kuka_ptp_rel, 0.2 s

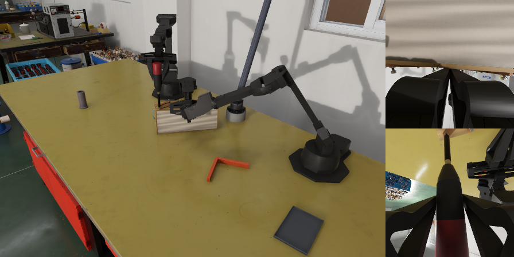R joints 47 -8 104 0 35 -1, 379 -125 269, 51 55 -66, -74 67 0, 36. L joints 49 38 77 78 71 -111, 276 -64 135, -56 -77 -31, 81 -59 -1, 0. Camera 1002 781 664, -58 -64 -50, -74 67 1

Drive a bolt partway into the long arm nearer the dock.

R: PTP_REL {A1 -0.13, A2 0.10, A3 0.00, A4 0.22, A5 0.00, A6 0.00}
R: GRIP(26.0)
